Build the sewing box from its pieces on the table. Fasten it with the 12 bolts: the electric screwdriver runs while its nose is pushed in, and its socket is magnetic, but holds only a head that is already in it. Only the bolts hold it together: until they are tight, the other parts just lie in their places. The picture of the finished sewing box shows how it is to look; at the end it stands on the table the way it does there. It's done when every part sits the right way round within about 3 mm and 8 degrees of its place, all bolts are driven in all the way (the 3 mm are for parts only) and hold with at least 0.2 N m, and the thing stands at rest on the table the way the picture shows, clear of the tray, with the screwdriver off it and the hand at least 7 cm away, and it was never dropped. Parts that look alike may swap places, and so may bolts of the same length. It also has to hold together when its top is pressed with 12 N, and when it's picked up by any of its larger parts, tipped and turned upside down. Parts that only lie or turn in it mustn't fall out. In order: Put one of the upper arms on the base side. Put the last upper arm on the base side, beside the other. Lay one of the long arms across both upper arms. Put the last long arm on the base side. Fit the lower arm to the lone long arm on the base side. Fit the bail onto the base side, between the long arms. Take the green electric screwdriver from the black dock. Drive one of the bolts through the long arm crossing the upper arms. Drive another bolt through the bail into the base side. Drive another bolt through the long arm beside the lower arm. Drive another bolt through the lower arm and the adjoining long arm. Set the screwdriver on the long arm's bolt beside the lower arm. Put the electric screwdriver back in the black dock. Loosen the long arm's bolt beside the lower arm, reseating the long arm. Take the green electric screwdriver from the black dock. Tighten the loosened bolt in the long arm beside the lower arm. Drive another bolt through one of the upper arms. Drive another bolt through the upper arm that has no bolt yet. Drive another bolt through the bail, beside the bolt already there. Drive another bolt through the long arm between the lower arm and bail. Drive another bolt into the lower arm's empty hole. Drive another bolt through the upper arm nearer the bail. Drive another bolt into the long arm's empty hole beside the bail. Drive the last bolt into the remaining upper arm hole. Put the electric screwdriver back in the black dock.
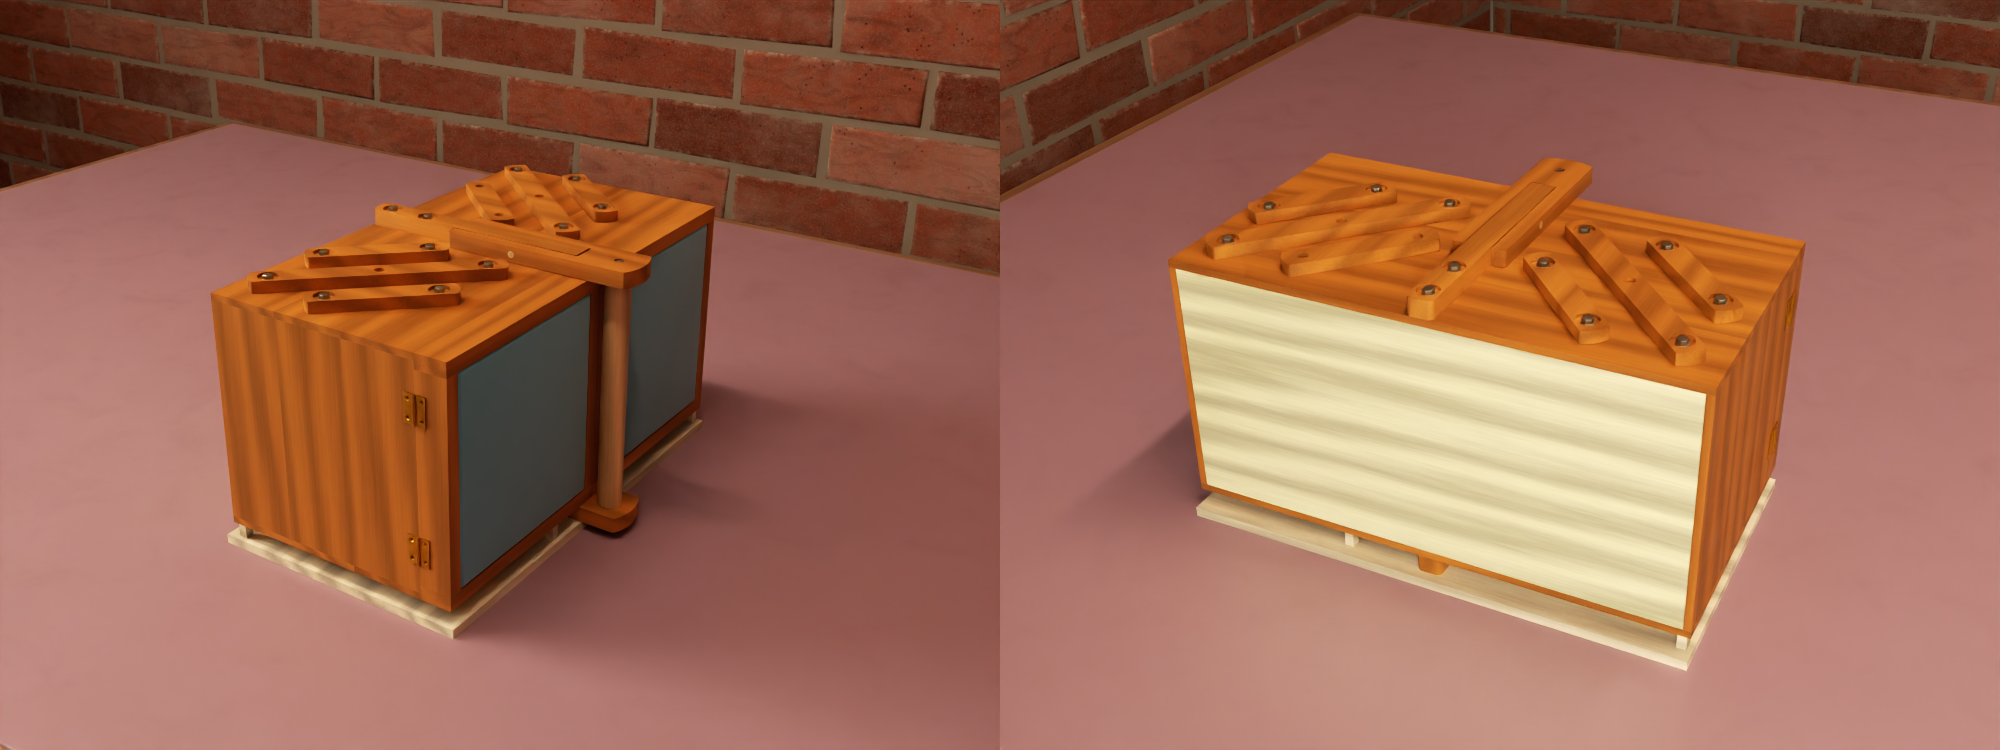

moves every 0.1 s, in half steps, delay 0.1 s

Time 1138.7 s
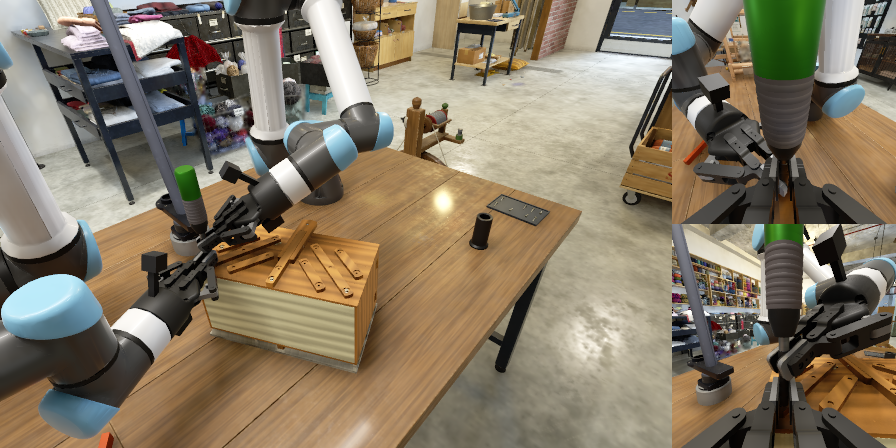C535 R438611380525500597597500475009 L438603381418543462457500590010

R499492499 L500492500
R501492499 L500492500
R501490499 L501492501
R500490500 L501492501500500500500
R500492500 L499494501
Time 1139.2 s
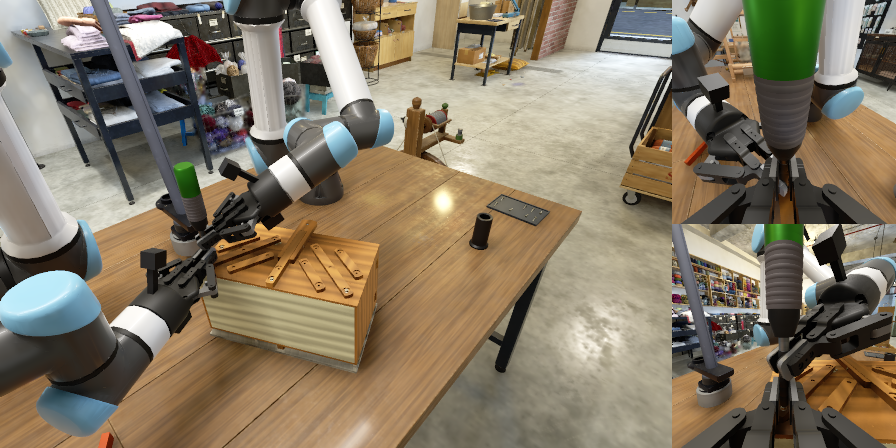C535 R438609380525501597597500475009 L439601381418543462457500590010

R500494500 L499496501
L500496500
R501496499 L500496500
hold
hold
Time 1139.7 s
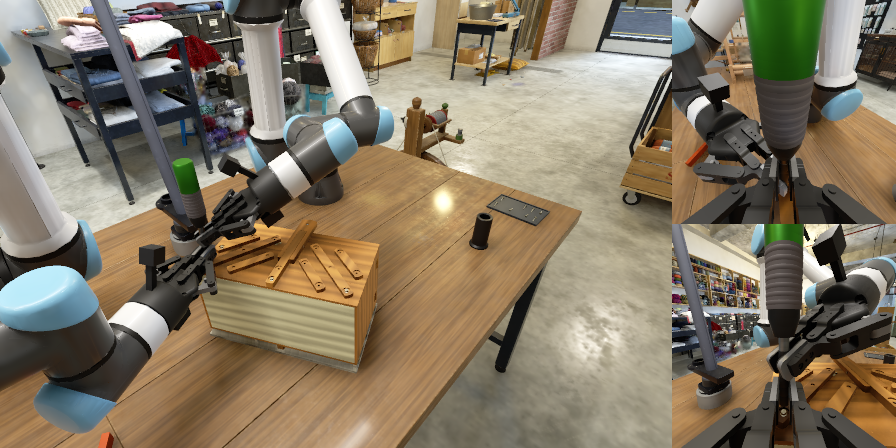C535 R438608380525500597597500475009 L439600381418543462457500590010

hold
hold
hold
hold
hold
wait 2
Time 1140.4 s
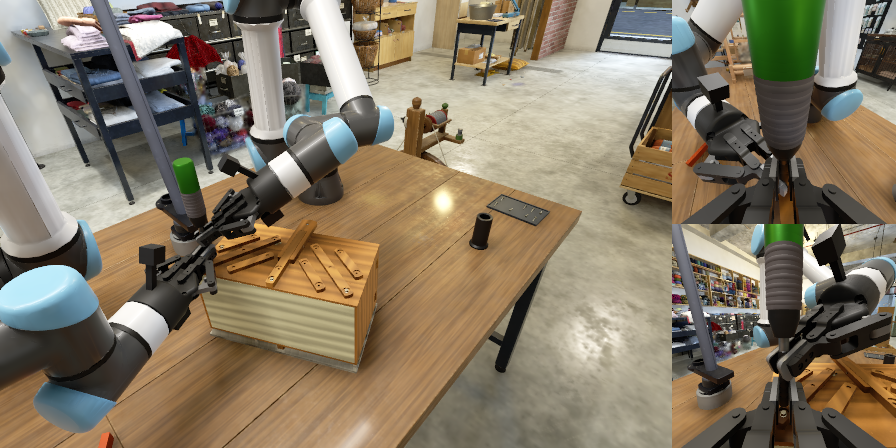C535 R438608380525500597597500475009 L439600382419543462457500590010

hold
hold
hold
hold
hold
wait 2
